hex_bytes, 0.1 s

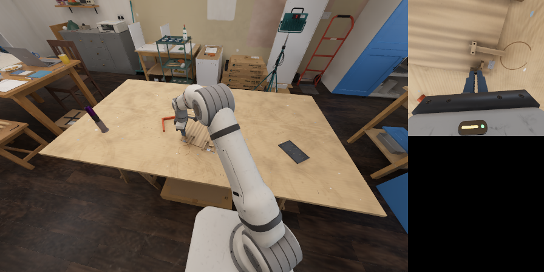R -131 634 598, -3 100 2, -15 2 -99, 6. Base. Head 10 48. Camera 675, 0 74 67, 100 0 0

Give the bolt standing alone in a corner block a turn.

7FF7FB8008028068E4FFD800800800800800
